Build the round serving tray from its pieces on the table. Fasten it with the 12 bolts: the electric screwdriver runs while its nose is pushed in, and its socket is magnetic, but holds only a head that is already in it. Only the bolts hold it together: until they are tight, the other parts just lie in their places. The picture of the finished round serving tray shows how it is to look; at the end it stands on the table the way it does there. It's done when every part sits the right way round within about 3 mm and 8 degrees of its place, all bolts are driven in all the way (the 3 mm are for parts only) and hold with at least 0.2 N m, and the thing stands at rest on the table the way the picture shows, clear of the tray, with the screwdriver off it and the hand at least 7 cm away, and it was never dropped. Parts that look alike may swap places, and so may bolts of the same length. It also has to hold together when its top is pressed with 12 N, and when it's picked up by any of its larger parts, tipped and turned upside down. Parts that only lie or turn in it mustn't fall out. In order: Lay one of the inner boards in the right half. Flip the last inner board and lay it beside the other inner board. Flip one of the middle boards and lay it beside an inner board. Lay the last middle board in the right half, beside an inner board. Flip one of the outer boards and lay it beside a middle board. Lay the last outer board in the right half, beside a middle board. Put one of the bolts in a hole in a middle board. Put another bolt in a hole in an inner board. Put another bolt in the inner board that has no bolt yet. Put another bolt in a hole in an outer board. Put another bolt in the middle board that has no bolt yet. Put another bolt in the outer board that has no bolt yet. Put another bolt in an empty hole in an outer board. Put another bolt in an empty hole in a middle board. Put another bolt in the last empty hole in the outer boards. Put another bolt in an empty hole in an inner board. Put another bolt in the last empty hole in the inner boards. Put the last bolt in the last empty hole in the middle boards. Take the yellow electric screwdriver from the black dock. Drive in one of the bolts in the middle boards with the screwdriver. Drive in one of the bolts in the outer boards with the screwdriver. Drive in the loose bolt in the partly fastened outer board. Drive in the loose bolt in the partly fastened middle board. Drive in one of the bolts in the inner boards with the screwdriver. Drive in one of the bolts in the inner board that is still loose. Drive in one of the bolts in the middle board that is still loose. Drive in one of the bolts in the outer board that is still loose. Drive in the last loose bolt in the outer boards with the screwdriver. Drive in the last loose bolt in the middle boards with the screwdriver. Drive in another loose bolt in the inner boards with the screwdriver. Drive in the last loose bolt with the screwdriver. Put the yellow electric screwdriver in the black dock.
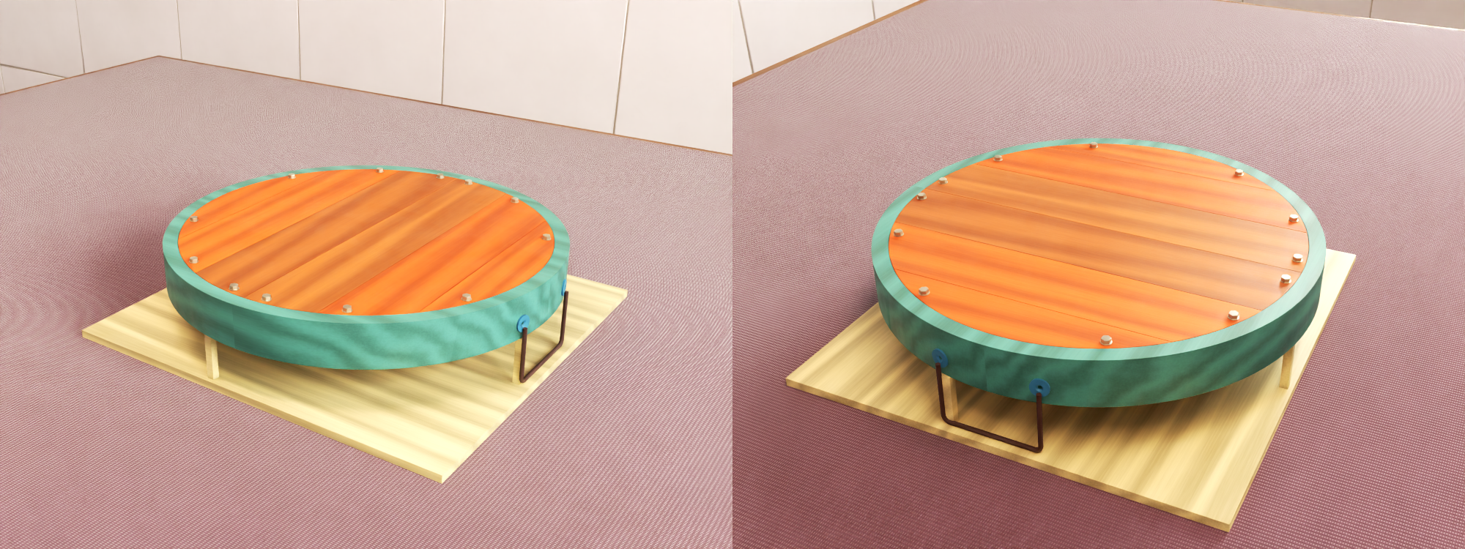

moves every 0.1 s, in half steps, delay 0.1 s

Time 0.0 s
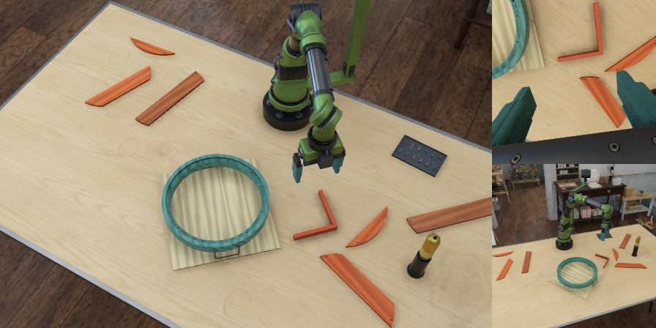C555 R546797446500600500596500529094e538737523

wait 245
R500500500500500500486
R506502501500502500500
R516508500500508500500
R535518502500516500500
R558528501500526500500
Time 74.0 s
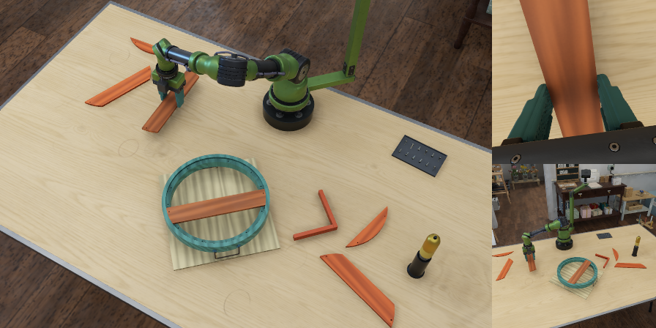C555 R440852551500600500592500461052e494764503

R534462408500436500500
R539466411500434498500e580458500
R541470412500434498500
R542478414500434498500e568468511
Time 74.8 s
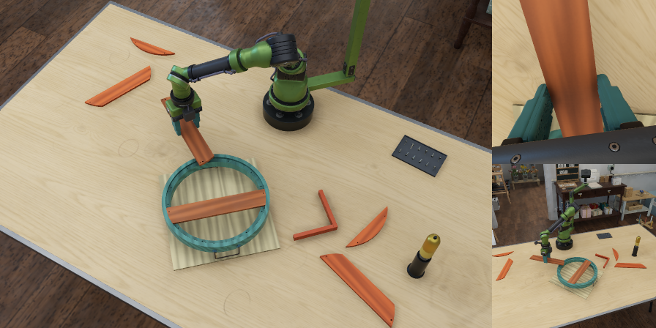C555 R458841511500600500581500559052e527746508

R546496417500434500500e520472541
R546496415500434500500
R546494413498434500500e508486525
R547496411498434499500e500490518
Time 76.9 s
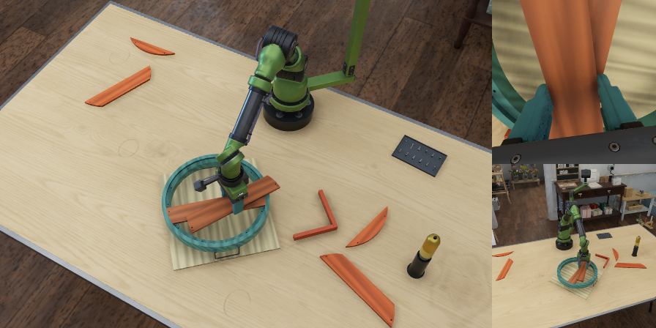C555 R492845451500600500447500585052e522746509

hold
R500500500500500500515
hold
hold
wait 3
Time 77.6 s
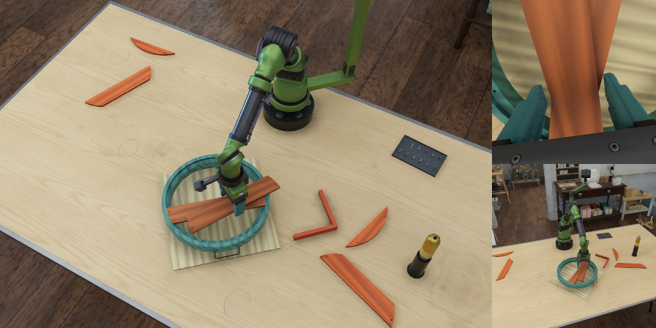C555 R492845451500600500447500585067e522746509

R500498500
R500486500
R502474501499498502460
R508470506496488511460
R515472511493476522460
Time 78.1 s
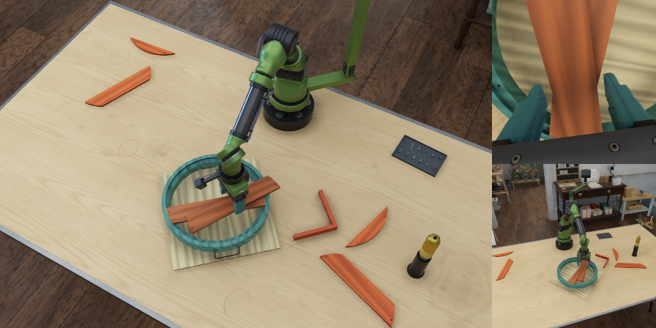C555 R492841451498600499446500584067e523745511

R524480515490466535462
R529490518488458544500
R532492521489454548500
R532492521491452551500
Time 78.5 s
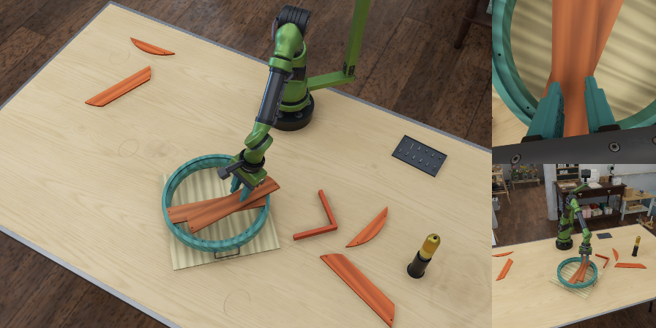C555 R497837454473596488427488567027e531738521

R536490522496454552500
R538490524498458554500
R534490523501462557500
R531490519503464559500
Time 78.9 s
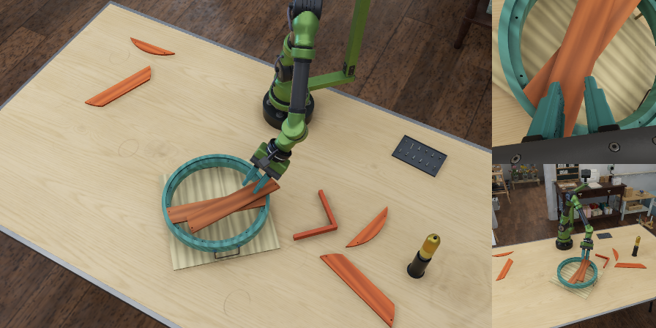C555 R506835460442576470420455540026e541735531

R533490519506464560500
R538490520506466562500
R539492520508470562500
R540496521511474563500
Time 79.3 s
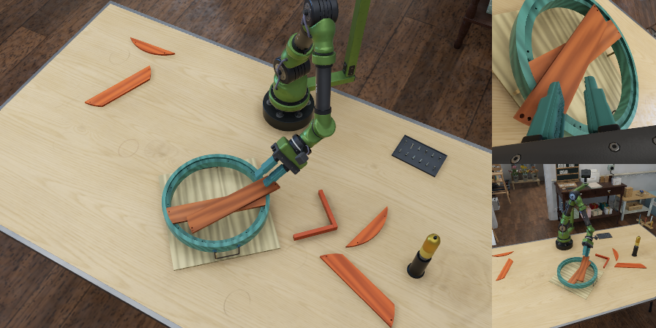C555 R513833464425551457437425521026e548736529

R540498523513480565500
R541500525515484564500
R538508524515488562500
R534518521513492556500
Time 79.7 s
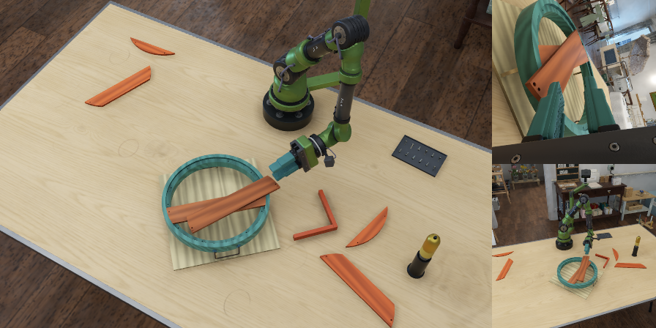C555 R522833469416518448476403506026e568746520

R522538513509498537500
R505550503504500518500
R484542491
R471526482
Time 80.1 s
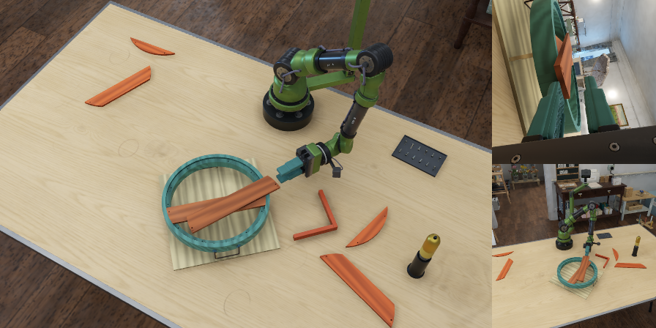C555 R525842471415500447500400501026e585764514

R471512480
R476506483500500500474
R486502491
hold
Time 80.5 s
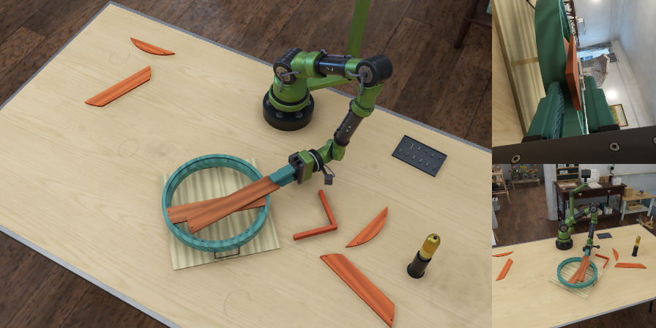C555 R519844468415499447500400501026e585769508

hold
hold
hold
hold
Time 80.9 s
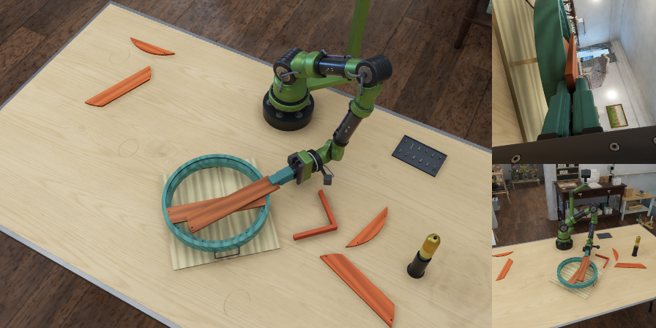C555 R519844468415500447500400501007e585769508

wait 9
R500500500
R500492500500500498500
R500482498495500497500
R500476498478500487500
R500474500457500475500
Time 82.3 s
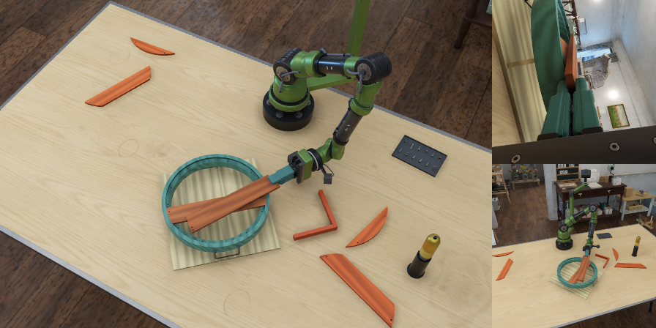C555 R519842467415500447499400501007e584767509

R500474500438500465500
R500476500426500458500
R500478500421500453500e473476500
R500482500421500453500
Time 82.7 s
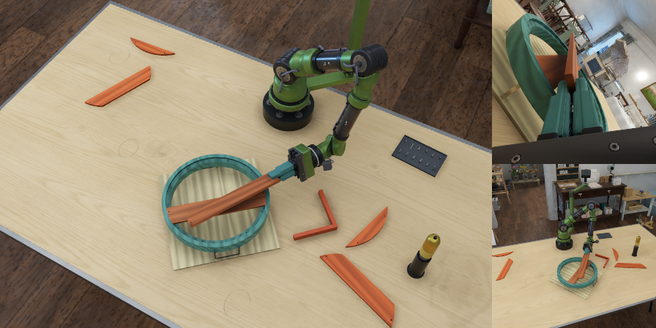C555 R519837467415500447475412541007e581761511

R498486500421502453500
R498490500419500453500
R500494502419500451500
R500496502421500451500
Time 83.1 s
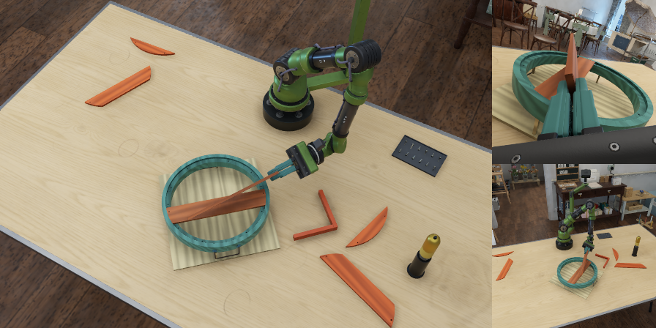C555 R519834467415500447451462579007e576758511

R500500500421500453500
R500502500421500453500e482500486
R500506500421500453500
R500508500421500451500
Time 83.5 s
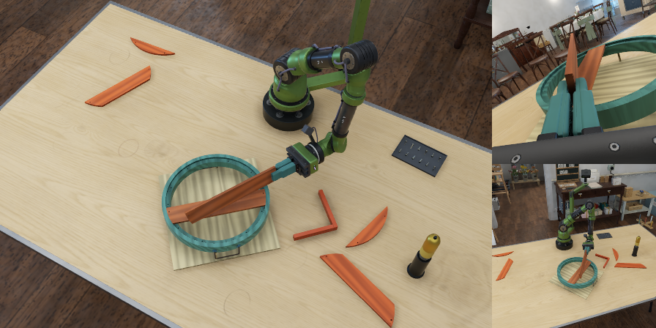C555 R519834468415500447449529581007e573757509

R500512498419500451500
R500516498419500451500
R500522500421500453500
R500524500424500454500e487522470
